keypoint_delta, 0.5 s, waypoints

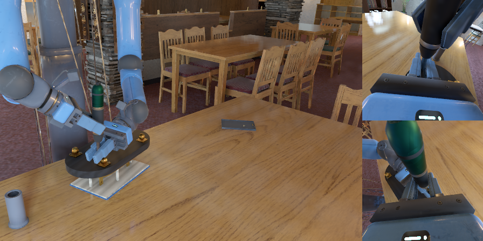R -211 351 797, 69 62 38, 46 3 -89, 30. L -221 434 781, -41 26 -87, -91 -7 41, 14. Base. Camera 573, 1 38 92, 100 -3 0

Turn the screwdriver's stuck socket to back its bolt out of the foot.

R500501502515499472488497525 L499501500486499506514502494 B500500500
